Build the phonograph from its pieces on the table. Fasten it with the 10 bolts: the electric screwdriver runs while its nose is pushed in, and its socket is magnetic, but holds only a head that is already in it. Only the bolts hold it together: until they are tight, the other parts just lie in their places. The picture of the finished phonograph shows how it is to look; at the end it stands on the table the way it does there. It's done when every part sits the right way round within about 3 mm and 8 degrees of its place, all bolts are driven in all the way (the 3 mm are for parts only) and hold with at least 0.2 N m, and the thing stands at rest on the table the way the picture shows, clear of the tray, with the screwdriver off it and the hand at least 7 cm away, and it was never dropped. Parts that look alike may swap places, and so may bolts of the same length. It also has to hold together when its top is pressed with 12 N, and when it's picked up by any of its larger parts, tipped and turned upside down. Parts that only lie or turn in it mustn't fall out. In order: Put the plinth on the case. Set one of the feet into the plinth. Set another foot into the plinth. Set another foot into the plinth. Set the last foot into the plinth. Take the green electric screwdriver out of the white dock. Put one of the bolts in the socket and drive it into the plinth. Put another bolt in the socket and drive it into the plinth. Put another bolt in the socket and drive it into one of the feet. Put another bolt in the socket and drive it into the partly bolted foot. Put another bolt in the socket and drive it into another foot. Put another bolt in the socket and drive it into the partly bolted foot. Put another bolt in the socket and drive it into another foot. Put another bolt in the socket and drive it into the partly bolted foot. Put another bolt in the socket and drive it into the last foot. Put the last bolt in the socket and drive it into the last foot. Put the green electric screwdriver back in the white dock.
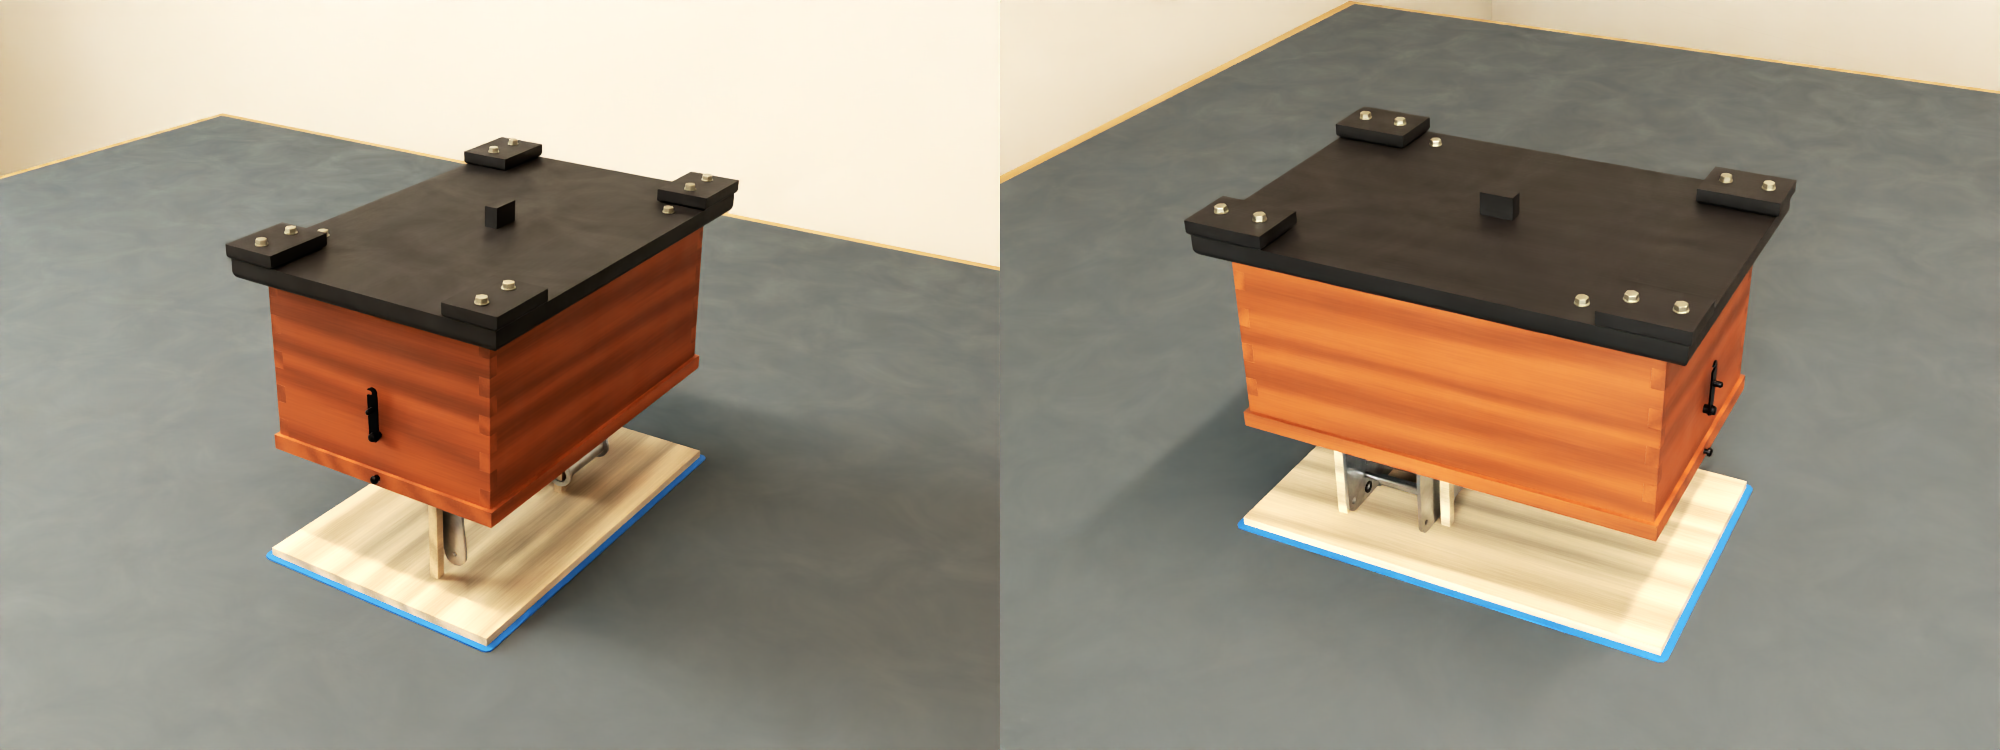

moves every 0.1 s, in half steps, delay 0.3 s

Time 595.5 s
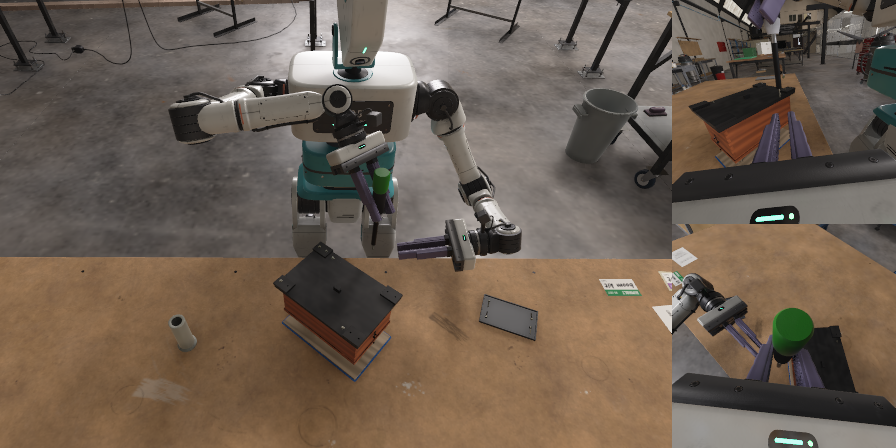C545 R524660413540576449421501439029e422617440 L540698419402521498496492600015e609707492

R404498459499526502500 L586552481537482451500
R406496459500524500500 L585550483534478452500
R408496460500524500500e454506533 L584548481531474451500
R412498459500524500500 L584548481529472450494
R420502462499522502500 L585546479524470451500e526456479
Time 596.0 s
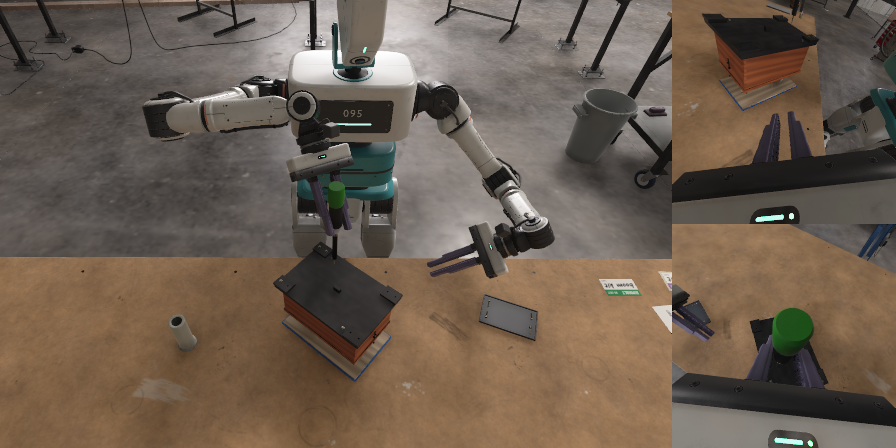C545 R499660401528576441409501458029e406620448 L563712414419559500474464590015e622694486

R434508470499518502500 L586546480520468452500
R454510479500512500500 L590546481518466451500
R472510489500508500500 L586546481515466452500
R487510496 L577546483512468456500
R498506499 L561544486509474465500
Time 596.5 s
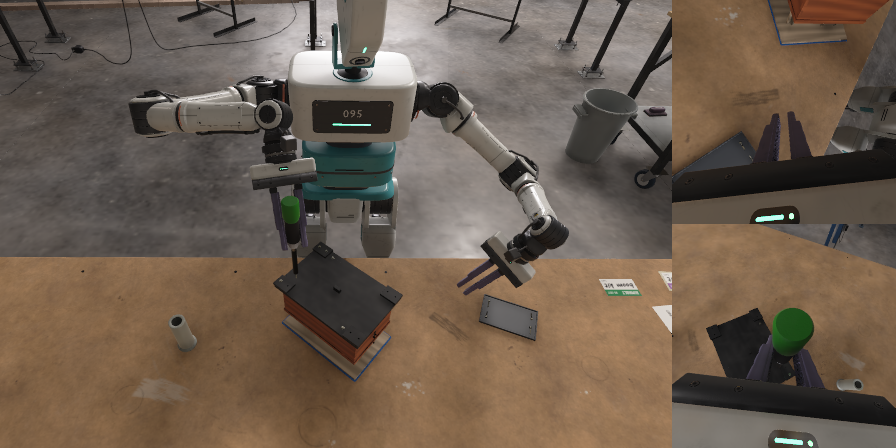C545 R477661390515576437403500477029e396624455 L586725409453588502435464567007e629683480

R502502501 L543540491505482477500
L523532495502490486500
L509522499
L500512500
hold
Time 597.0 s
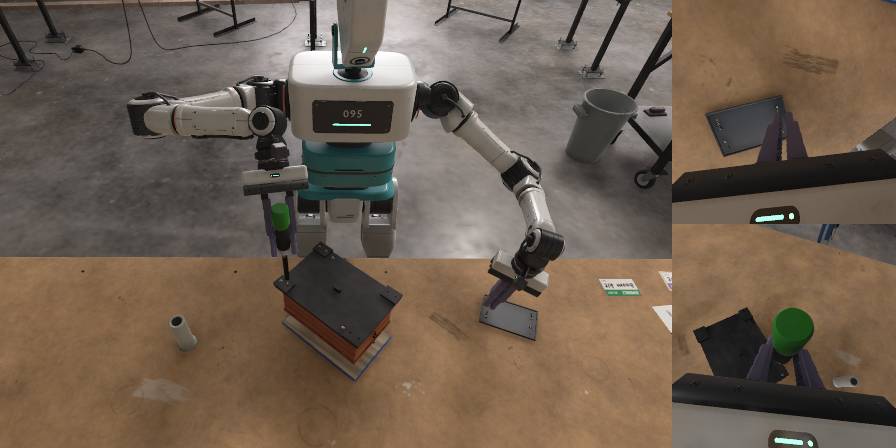C545 R473663389513576436402500481029e394625456 L605737405485599505411484543007e628680476

hold
L500500500
hold
hold
hold
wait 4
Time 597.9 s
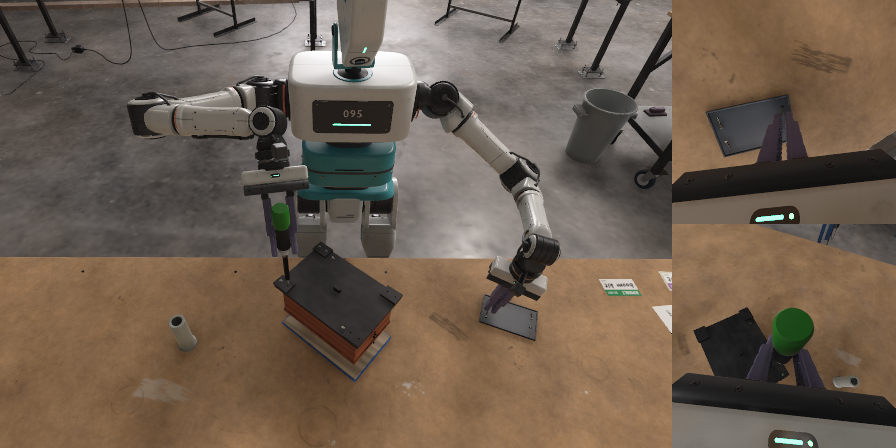C545 R473663389513576436402500480029e394625456 L606740405487599505410486542007e628681476

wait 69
L500502500
R498500499 L499508502501498498500
R497504501 L499516502499496496500
R497508501 L499522502499494497500
R499508502 L501522503499494497500
R500508500 L501516503
R500506500 L500508500500500500503
R499504502 L500504500500500500503
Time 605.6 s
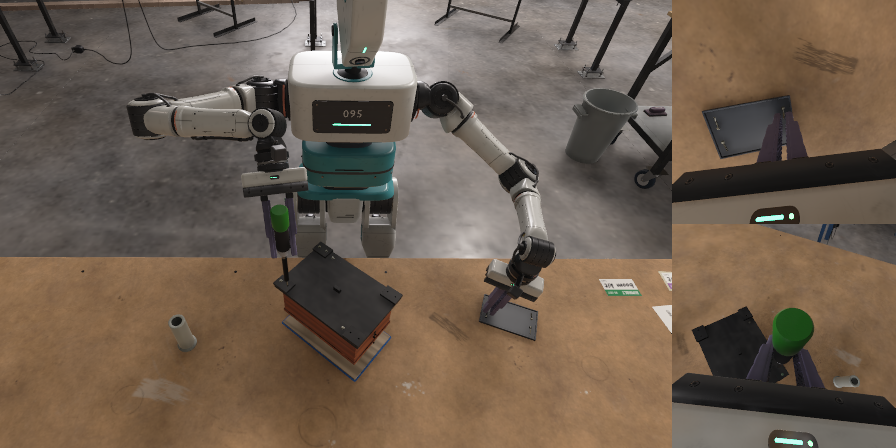C545 R473664389513576436402500480029e394626456 L606744406489599505409488539007e627682477

R501504503 L500502500500500500503
R501506503 L497502501500500500496
R499508502
hold
L500500500
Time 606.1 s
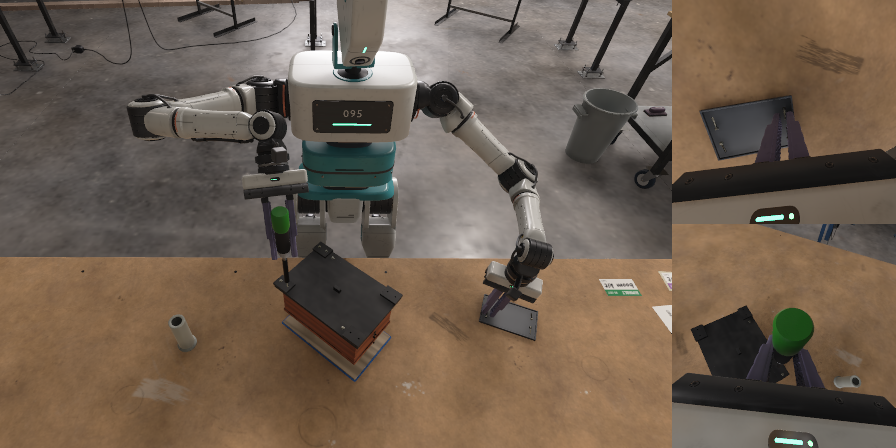C545 R473665389513575436402500480029e394627456 L606745406490599504408489538010e627683477

hold
L503498497499500497500
R500506500 L503500497497500495500
L501504498497500491500
L500508500495500488500
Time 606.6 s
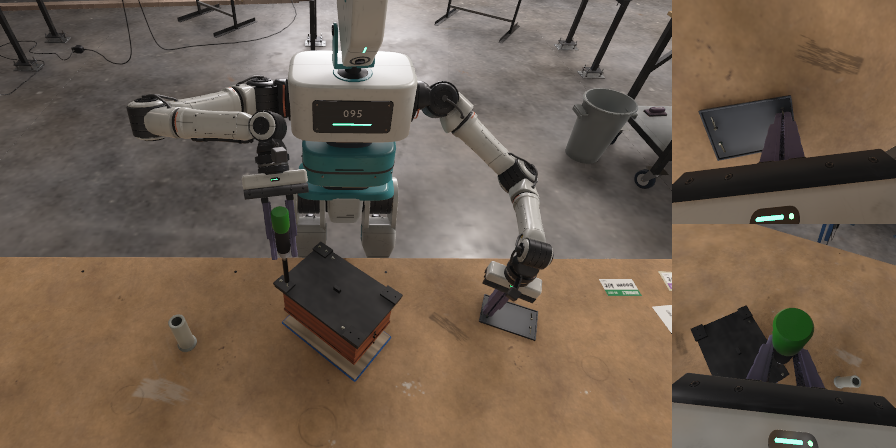C545 R473666389513575435402500480029e394627456 L606745406490599504408489538003e627683477

L500508500495500488495
L500508500496500492500
L500508500497500495500
hold
hold
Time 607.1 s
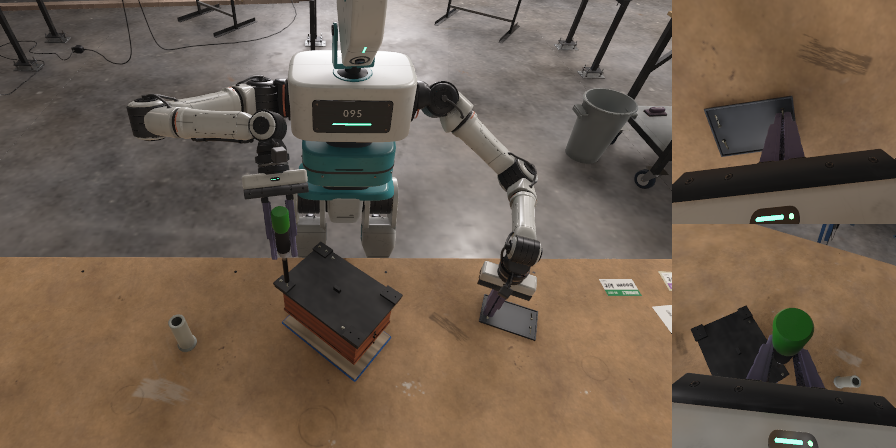C545 R473666389513575435402500480029e394627456 L607746406499600501408499538003e627683478

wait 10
R500504500
R500500500
R500498500
R502496501
hold
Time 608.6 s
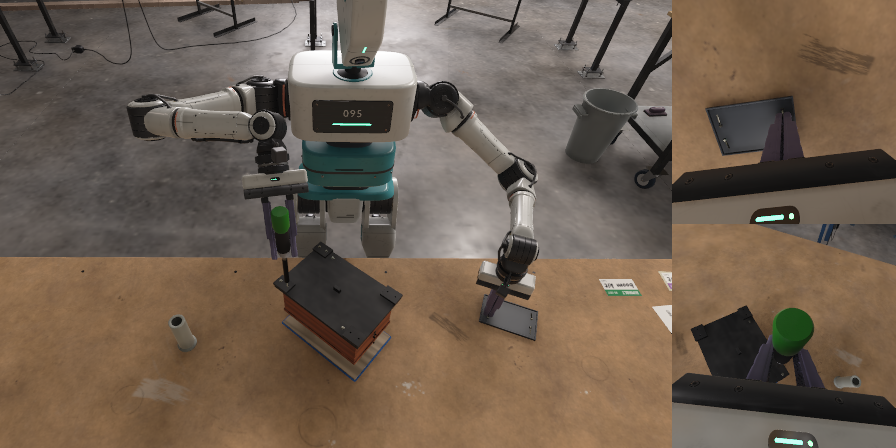C545 R473665389513575435402500480029e394627456 L607746405501600500408501538002e627683478

hold
R501500498
R501502498
R500504500
R500504500
